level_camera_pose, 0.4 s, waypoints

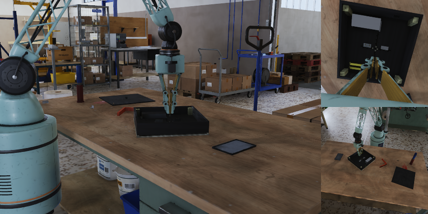R 42 322 1407, 1 100 0, 99 -1 14, 5. Base. Camera 419, 0 22 98, 100 0 0
R510580602501600500599499514005 B500500500

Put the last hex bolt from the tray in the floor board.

R511577602499600499599501514007
